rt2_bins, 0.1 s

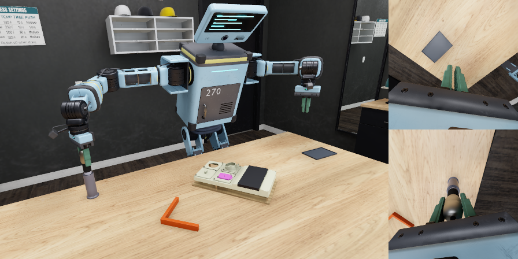R 272 -749 917, 0 0 -100, -95 -31 0, 34. L 434 297 996, 0 -1 -100, -87 -49 0, 7. Base. Camera 1203 -731 1294, -85 42 -31, 46 89 -5

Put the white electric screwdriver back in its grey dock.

0 128 128 128 128 128 128 255 128 128 128 128 128 128 235 128 128 128
